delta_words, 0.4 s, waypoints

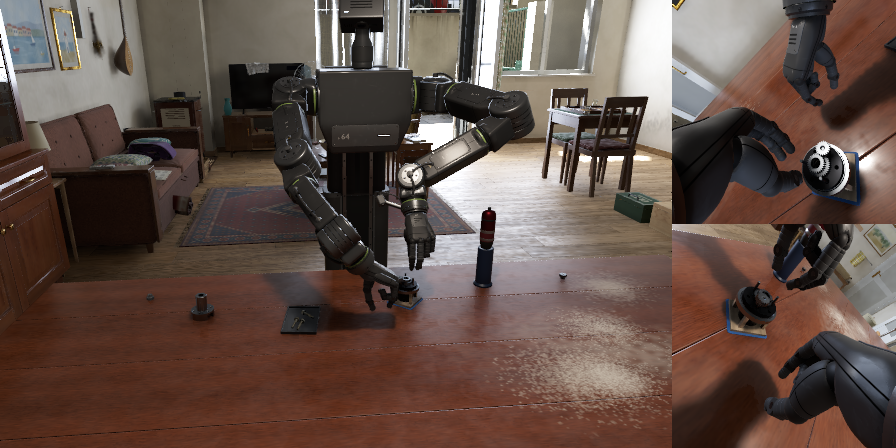R 92 536 984, 0 100 0, 97 0 25, 15, tips 12 20 104, 13 59 105, 5 37 62, -8 34 55, -18 33 50. L 175 482 1088, 0 100 0, -9 0 100, 19, tips 12 -24 105, 20 -55 105, 6 -55 105, -8 -34 55, -17 -33 50. Base. Camera 582, 0 33 94, 100 1 0

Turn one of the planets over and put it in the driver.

R right 0 open 1t500500500i500500500m500500500r500499499l500501499 L left 34 down 15 near 8 ccw 2 close 1t501500500i501500500m500500501r500500500l499500499 B500500500
